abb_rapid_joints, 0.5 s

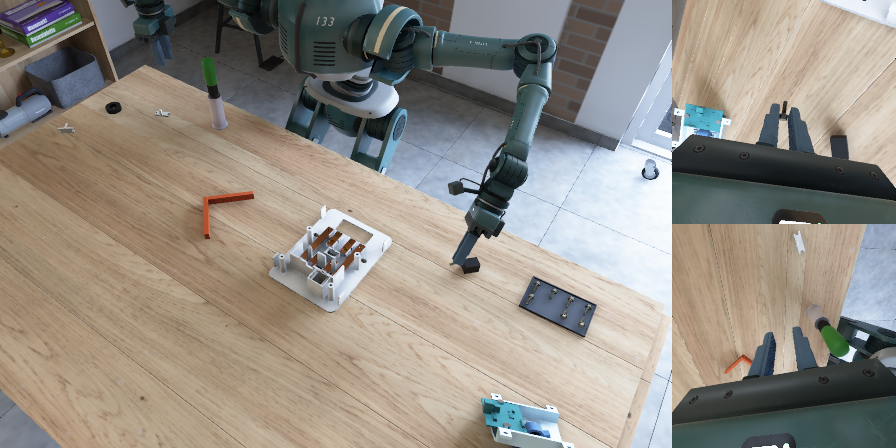R joints 116 75 -91 124 -70 106 127, 329 -310 267, -1 1 -100, -97 -26 1, 24. L joints 70 111 -89 100 -64 35 -98, 367 588 117, 63 -8 -77, -74 -34 -58, 13. Torso joints 327. Base. Camera 1104 778 1027, -55 -38 -75, -57 82 0
T_ROB_R: MoveAbsJ [115.9,75.4,-90.7,124.2,-70.0,106.2,126.9], vmax, fine, tool0;
T_ROB_R: g_MoveTo 24.2;
T_ROB_L: MoveAbsJ [69.6,111.3,-89.2,99.8,-64.1,34.7,-97.5], vmax, fine, tool0;
T_ROB_L: g_MoveTo 13.5;
Set_torso [326.7];
Set_base [0.0,0.0,0.0];

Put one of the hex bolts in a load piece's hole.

T_ROB_L: MoveAbsJ [67.9,107.4,-86.3,110.6,-76.8,30.8,-111.7], vmax, fine, tool0;
T_ROB_L: g_MoveTo 0.2;
Set_base [0.0,-0.1,0.0];
